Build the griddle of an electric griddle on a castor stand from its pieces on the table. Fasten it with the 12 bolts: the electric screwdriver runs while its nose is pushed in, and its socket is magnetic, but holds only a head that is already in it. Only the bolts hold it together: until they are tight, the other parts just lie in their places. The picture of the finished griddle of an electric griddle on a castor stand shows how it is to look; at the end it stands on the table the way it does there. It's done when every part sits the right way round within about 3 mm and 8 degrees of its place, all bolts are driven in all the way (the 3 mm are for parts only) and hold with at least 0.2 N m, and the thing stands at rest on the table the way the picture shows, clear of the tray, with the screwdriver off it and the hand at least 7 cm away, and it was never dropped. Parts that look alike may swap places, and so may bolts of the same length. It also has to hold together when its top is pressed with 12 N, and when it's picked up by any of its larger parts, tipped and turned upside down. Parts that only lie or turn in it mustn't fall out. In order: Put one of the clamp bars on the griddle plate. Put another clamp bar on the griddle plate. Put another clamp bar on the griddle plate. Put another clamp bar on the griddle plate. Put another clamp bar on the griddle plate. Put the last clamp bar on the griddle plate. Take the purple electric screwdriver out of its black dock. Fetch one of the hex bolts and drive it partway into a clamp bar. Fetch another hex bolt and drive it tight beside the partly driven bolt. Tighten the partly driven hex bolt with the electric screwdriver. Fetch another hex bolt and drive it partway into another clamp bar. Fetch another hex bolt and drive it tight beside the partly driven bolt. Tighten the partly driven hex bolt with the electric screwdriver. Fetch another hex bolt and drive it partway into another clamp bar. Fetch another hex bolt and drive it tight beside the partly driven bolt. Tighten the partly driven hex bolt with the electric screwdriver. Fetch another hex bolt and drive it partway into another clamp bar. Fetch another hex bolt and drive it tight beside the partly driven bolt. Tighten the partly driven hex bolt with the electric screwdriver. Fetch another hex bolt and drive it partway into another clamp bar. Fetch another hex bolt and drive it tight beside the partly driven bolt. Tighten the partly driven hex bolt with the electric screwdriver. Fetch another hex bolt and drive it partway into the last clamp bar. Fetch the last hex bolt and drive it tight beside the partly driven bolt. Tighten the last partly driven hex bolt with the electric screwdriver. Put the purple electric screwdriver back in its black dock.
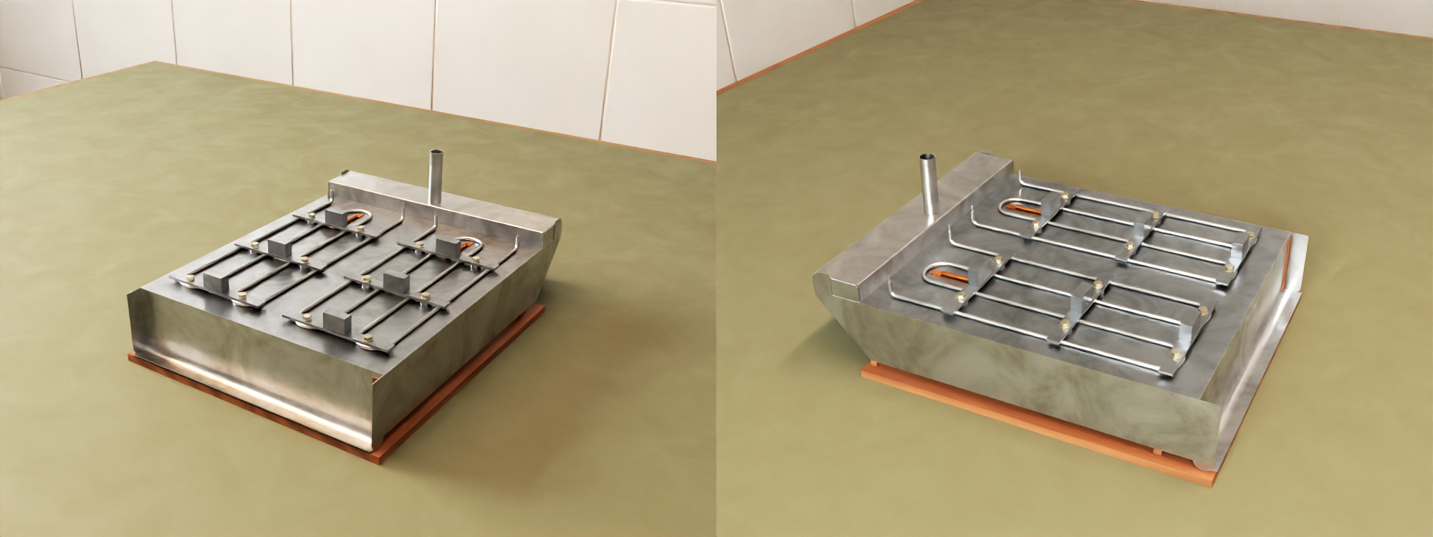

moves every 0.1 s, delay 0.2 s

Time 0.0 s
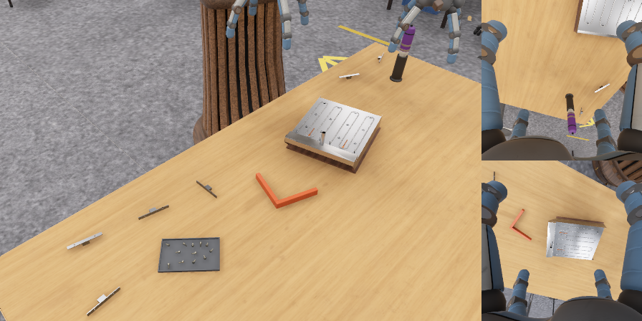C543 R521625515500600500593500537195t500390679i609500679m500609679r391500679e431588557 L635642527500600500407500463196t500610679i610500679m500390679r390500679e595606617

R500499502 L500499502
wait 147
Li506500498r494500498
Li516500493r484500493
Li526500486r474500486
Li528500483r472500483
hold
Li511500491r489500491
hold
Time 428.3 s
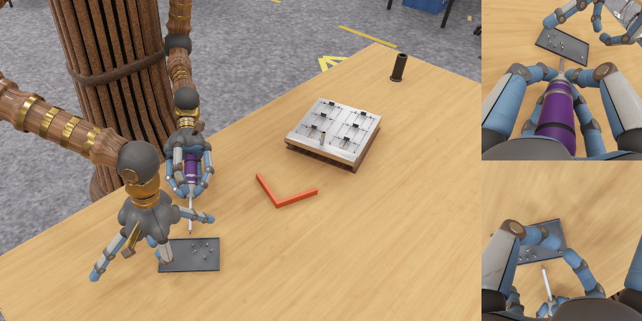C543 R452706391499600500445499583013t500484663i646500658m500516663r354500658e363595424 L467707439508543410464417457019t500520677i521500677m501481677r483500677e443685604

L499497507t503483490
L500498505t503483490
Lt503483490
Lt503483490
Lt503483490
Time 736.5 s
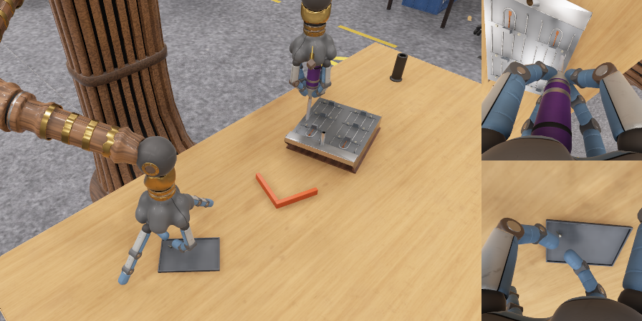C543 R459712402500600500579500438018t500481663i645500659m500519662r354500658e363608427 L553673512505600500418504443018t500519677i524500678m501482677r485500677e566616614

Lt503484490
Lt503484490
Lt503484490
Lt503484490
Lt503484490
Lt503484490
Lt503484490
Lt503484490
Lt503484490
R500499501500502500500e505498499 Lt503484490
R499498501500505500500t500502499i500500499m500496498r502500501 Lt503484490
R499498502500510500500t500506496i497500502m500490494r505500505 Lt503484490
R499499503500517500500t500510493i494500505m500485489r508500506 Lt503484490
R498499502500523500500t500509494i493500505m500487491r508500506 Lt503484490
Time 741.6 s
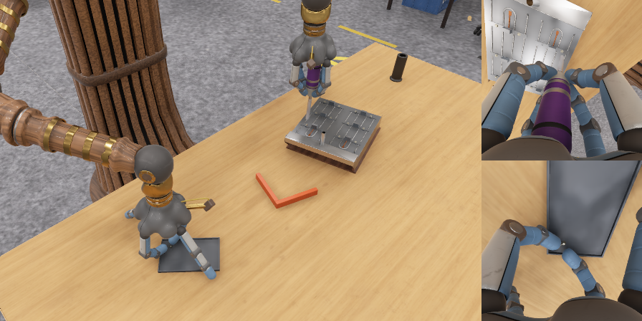C543 R456720403499600499438499422011t500484663i644500660m499515661r354500658e360623434 L553673512505600500418504443018t500519677i524500678m502482677r485500677e566616614

Rt500505500m501497502 Lt503484490
Lt503484490
Rt500505500m501497502 Lt503484490
R499497502t500505500m500496501 Lt503484490
Rm500496501 Lt503484490
R499500501t500500499m500499500 Lt503484490
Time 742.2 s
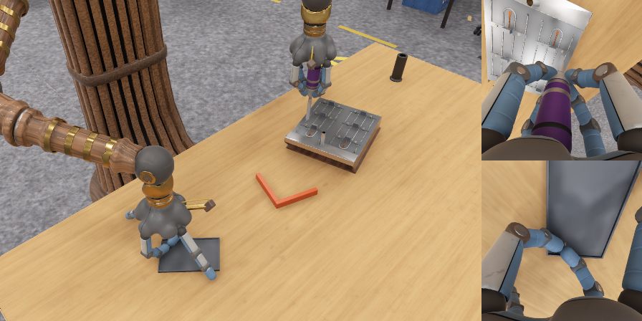C543 R456720403499600500438499421001t500490663i643500660m500511662r354500658e360623434 L554673512505600500418504443018t500519677i524500678m502482677r485500677e566616614

Rt500502498i501500499m500496497r501500501 Lt503484490
Rt500503498i498500502m500496497r505500504 Lt503484490
R500497501i496500503r506500505 Lt503484490r509500495
R500494501i496500503r506500505 Lt503484490
R499490502r506500505e502494497 Lt503484490
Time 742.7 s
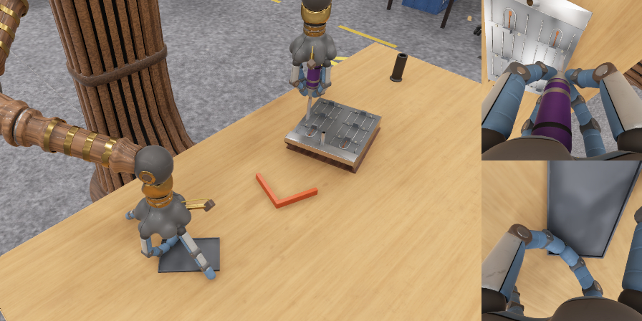C543 R456720403499600500438499422000t500492662i641500662m500508663r358500661e360623434 L554673512505600500418504443018t500519677i524500678m502482677r485500677e566616614

R498487503i496500503 Lt503484490
R496486503i496500503r502500501 Lt503484490
R496487504r499500499 Lt503484490
R497491504m500497498r499500499 Lt503484490
R497494503r502500501 Lt503484490
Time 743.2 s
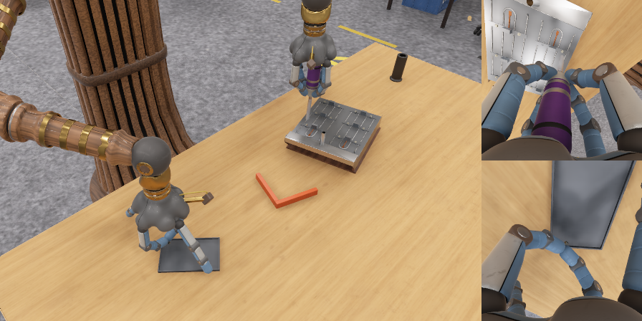C543 R455714404500600499438499422000t500493662i635500666m500509663r365500666e358621433 L554673512505600500418504443018t500519677i524500678m501482677r485500677e566616614

Lt503484490
Rr503500502 Lt503484490
Lt503484490
Lt503484490
Lt503484490
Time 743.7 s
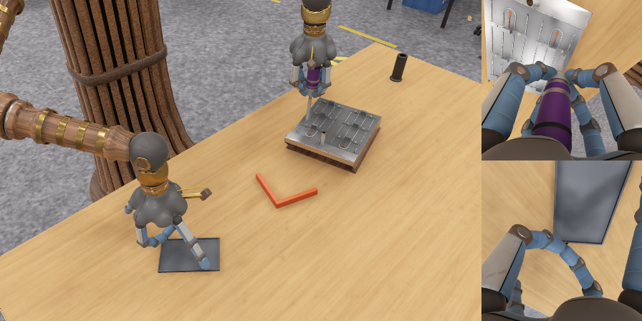C543 R454712405500600500438499422000t500493662i634500667m500509663r366500667e356620433 L554673512505600500418504443018t500519677i524500678m501482677r485500677e566616614

Lt503484490
Lt503484490
Lt503484490
Lt503484490
Lt503484490
Lt503484490
Lt503484490
Lt503484490
Lt503484490
Lt503484490
Lt503484490
Lt503484490
Lt503484490
Rt500501499 Lt503484490
R500499501500497500500t500498500i503500497m500501499r496500497 Lt503484490
R500499500500492500500t500492500i508500493m500507500r491500493 Lt503484490
R499498499500484500500t500489500i511500491m500510500r488500490e505493496 Lt503484490
R499498498500478500500i509500493m500509501 Lt503484490
R499498498500474500500 Lt503484490
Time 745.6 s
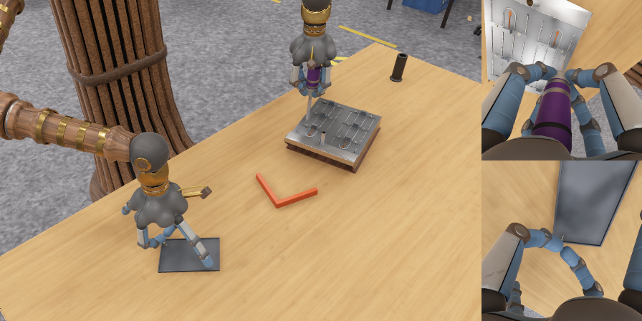C543 R455713405499600500445499416005t500488662i639500663m500512662r362500664e356620433 L554673512505600500418504443018t500519677i524500678m501482677r485500677e566616614

R499499498500472500500e505491495 Lt503484490
R498499498500471500500 Lt503484490
R498499498500471500500r499500500 Lt503484490
R499499498500471500500e505491496 Lt503484490
R499499498500472500500 Lt503484490
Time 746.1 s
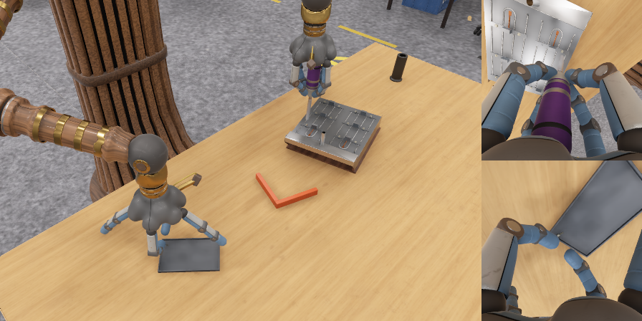C543 R454712403499600500494500400018t500481663i646500658m500519663r355500657e357614430 L554673512505600500418504443018t500519677i524500678m501482677r485500677e566616614

R499498498500473500500 Lt503484490
R498498498500472500500e504492497 Lt503484490
R498499498500471500500 Lt503484490
R498499499500471500500 Lt503484490
R498499499500471500500e505493498 Lt503484490
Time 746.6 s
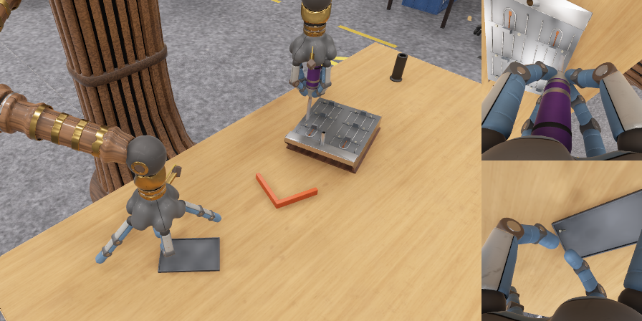C543 R453712401499600499547500412018t500481663i646500658m500519663r354500657e358610428 L554673512505600500418504443018t500519677i524500678m501482677r485500677e566616614

R498499498500472500500 Lt503484490
R499499498500471500500 Lt503484490
R499499498500470500500e506494497 Lt503484490
R498498497500471500500 Lt503484490
R498499498500473500500 Lt503484490
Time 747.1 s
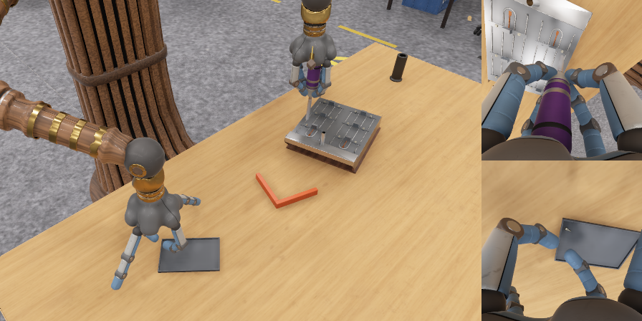C543 R453712400499600500587500451018t500481663i646500658m500519663r354500657e358606427 L554673512505600500418504443018t500519677i524500678m501482677r485500677e566616614

R499499498500474500500 Lt503484490
R499499499500477500500e507495498 Lt503484490
R499499499500484500500 Lt503484490
R499499500500490500500 Lt503484490
Lt503484490
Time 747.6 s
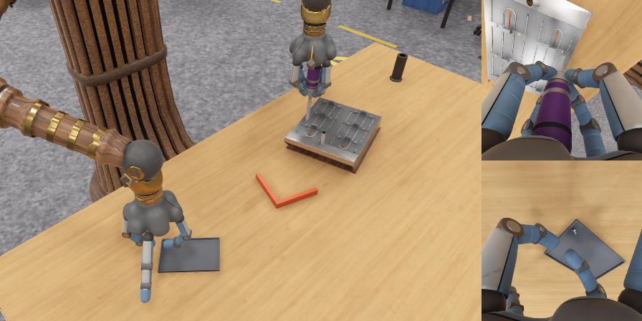C543 R452712398499600500600501495018t500481663i646500658m500519663r354500657e359602426 L553673512505600500418504443018t500519677i524500678m501482677r485500677e566616614

Lt503484490
Lt503484490
Lt503484490
Lt503484490
Lt503484490
Lt503484490
Lt503484490
Lt503484490
Lt503484490
Lt503484490
Lt503484490
Lt503484490
Lt503484490
Lt503484490
Lt503484490
Lt503484490
Lt503484490
Lt503484490
Lt503484490
R500499501500499500500m500499499 Lt503484490
R500499501500496500500t500503499i498500502m500495497r501500501 Lt503484490
R501498502500491500500t500506496i494500505m500490493r505500504 Lt503484490
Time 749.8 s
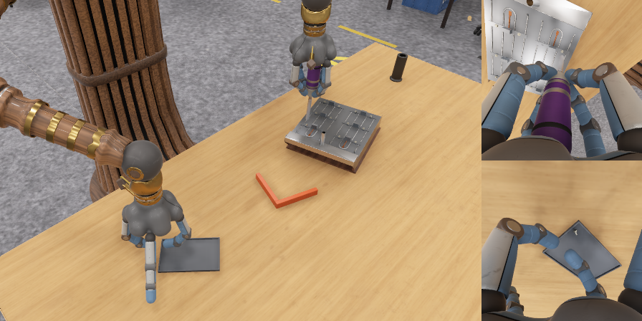C543 R452712398499600500600501503018t500481663i646500658m500519663r354500657e359602426 L554673512505600500418504443018t500519677i524500678m501482677r485500677e566616614

R503498503500485500500t500509494i493500506m500485490r508500507 Lt503484490
R504499504500480500500t500508495i492500506r508500507 Lt503484490
R504499505500477500500t500504498i492500506m500495497r508500506e509496498 Lt503484490
R504499504500477500500t500494505i507500494m500510508r493500494 Lt503484490
R503498504500477500500r492500493 Lt503484490
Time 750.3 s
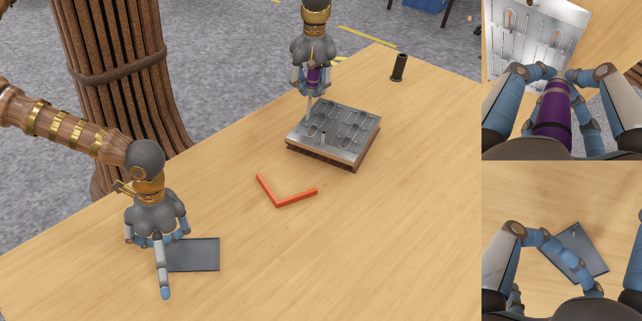C543 R454712399499600500597501525000t500489657i639500663m500506654r361500663e361602426 L553673512505600500418504443018t500519677i524500678m501482677r485500677e566616614

R503499505500476500500t500495504r491500492 Lt503484490
R503499505500476500500e508497499 Lt503484490
R503499505500477500500 Lt503484490
R504499505500479499500 Lt503484490
R504499504500482499500 Lt503484490
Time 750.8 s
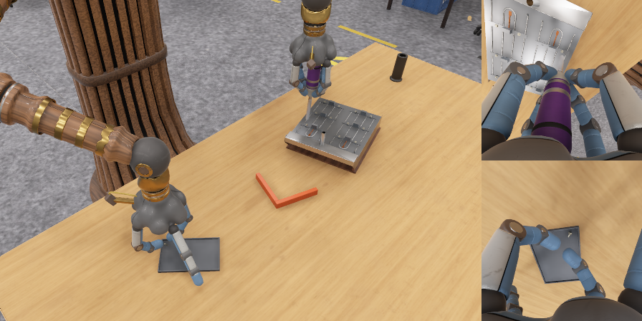C543 R456712401499600500575501566012t500484662i646500658m500515662r355500658e363599425 L553673512505600500418504443018t500519677i524500678m501482677r485500677e566616614

R502499503500488500500 Lt503484490
R500499502499494500500e507498499 Lt503484490
Lt503484490
R500499501500500500500 Lt503484490
R499499501 Lt503484490
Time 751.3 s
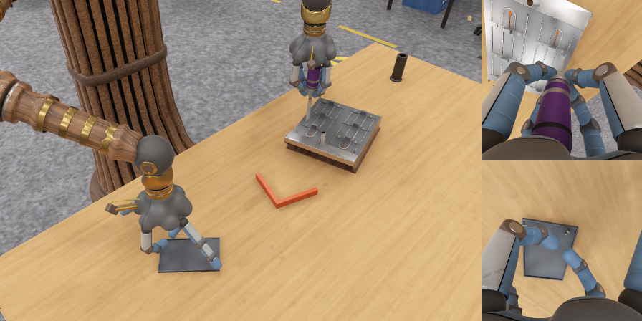C543 R457713403499600500554500584012t500484663i646500658m500516662r354500657e365598425 L554673512505600500418504443018t500519677i524500678m501482677r485500677e566616614

Lt503484490
Lt503484490i463499473
Lt503484490
Lt503484490
Lt503484490
R500499501 Lt503484490
Lt503484490
Lt503484490
R499501502 Lt503484490
R498504503500501500500 Lt503484490
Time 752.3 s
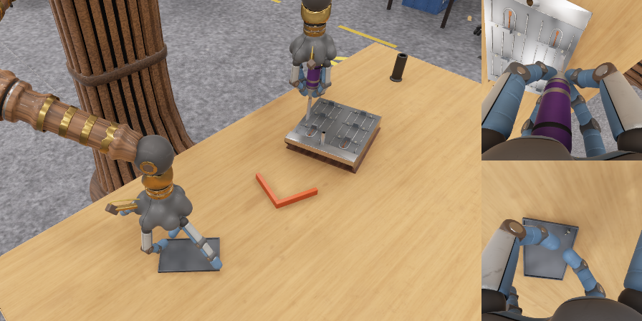C543 R457712402499600500554500584012t500484663i646500658m500516662r354500657e365598424 L554673512505600500418504443018t500519677i524500678m501482677r485500677e566616614

R497507504500503500500 Lt503484490
R496511505500504500500 Lt503484490
R496512505500504500500 Lt503484490
R497510504500503500500 Lt503484490
R498506502 Lt503484490
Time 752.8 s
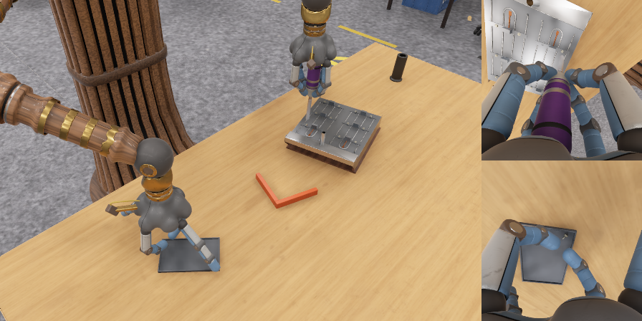C543 R456716404499600500557500582012t500484663i646500658m500516662r354500657e364600425 L554673512505600500418504443018t500519677i524500678m501482677r485500677e566616614

R499504501 Lt503484490
Lt503484490
Rm500501501 Lt503484490
Lt503484490
Lt503484490
Rt500499502m500502502 Lt503484490
Rt500501501m500500501 Lt503484490
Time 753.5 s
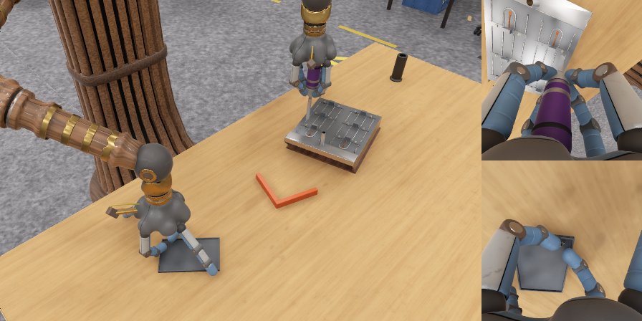C543 R456719404499600500559500581011t500484662i646500658m500515662r354500657e364603426 L554673512505600500418504443018t500519677i524500678m501482677r485500677e566616614

Rt500504501m500496501 Lt503484490
Rt500504501 Lt503484490
Rt500504501m500496501 Lt503484490
Rt500504501m500496501 Lt503484490
Rt500505500m500496501 Lt503484490
Rm500496500 Lt503484490
R500497501t500502498i498500501m500497498r502500502 Lt503484490
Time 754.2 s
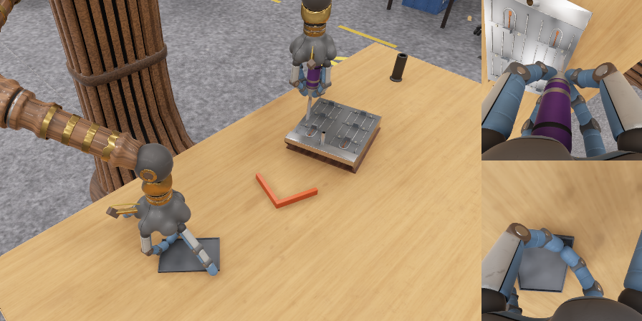C543 R456720405499600500559500581000t500491663i646500658m500509663r354500657e364603426 L554673512505600500418504443018t500519677i524500678m501482677r485500677e566616614

R500496501t500503497i494500505m500496497r506500505 Lt503484490
Rt500502498i492500506m500497498r507500506 Lt503484490
R500496501r508500506 Lt503484490
R501491500i494500505r507500505 Lt503484490
R502487499t500502499r506500504e504492497 Lt503484490
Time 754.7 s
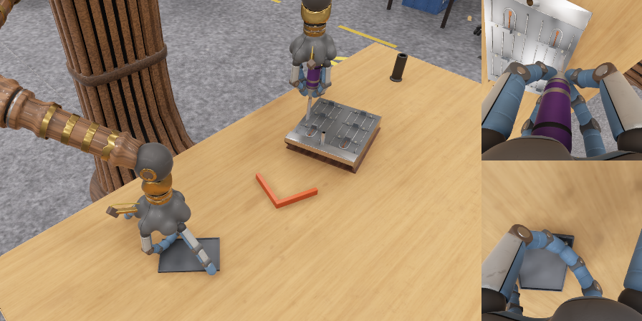C543 R456719405499600500559500581000t500493663i639500663m500507663r360500662e364602426 L554673512505600500418504443018t500519677i524500678m501482677r485500677e566616614

R502487498i496500503 Lt503484490
R502489498 Lt503484490
R502491497r501500501 Lt503484490
R501495498 Lt503484490
Lt503484490
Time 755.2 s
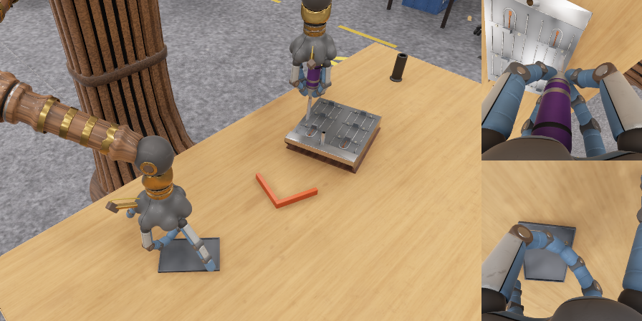C543 R457713403499600500559500581000t500493663i633500667m500507663r366500667e364599425 L554673512505600500418504443018t500519677i524500678m501482677r485500677e566616614

Lt503484490
Lt503484490
Lt503484490
Lt503484490
R500499501499501500500 Lt503484490
R501499502499504500500 Lt503484490
R503499504500508500500 Lt503484490
R506500506500513500500 Lt503485490
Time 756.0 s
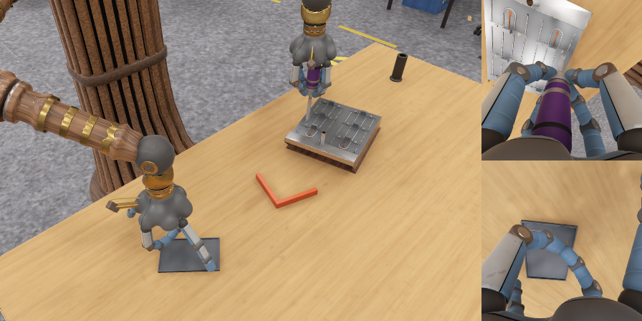C543 R458713403499600500560501580000t500493663i633500667m500507663r367500667e365598424 L554673512505600500418504443018t500519677i524500678m501482677r485500677e566616614

R509500508500519500500 Lt503485490
R511501510500523499500e512506501 Lt503484490
R512502510500526500500 Lt503484491
R512501510500526500500 Lt503484491
R512501510500524500500 Lt503484491
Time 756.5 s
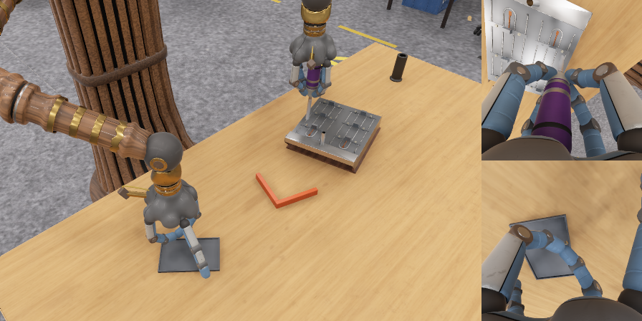C543 R462713406499600500583500556000t500493663i633500667m500507663r367500667e367600425 L554673512505600500418504443018t500519676i524500678m501482676r485500677e566616614

R511501509500523500500e512508502 Lt503484490
R510503509500522500500 Lt503484490
R508505508499519500500 Lt503484490
R506508506499514499500 Lt503484490
R503509503500507499500 Lt503484490
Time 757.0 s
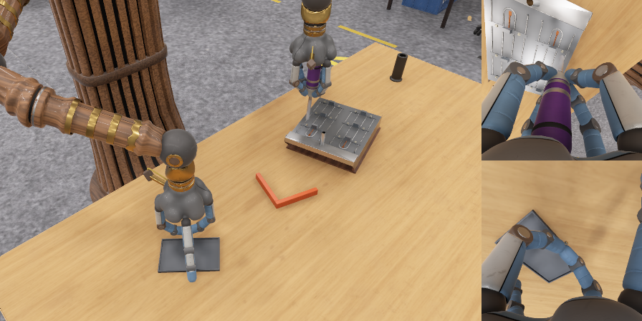C543 R469715411499600500599501514000t500493663i633500667m500507663r367500667e372605426 L554673512505600500418504443018t500519677i524500678m501482677r485500677e566616614

R500509501500502500500 Lt503484490
R500505501 Lt503484490
R500502502 Lt503484490
Re505499500 Lt503484490
Lt503484490
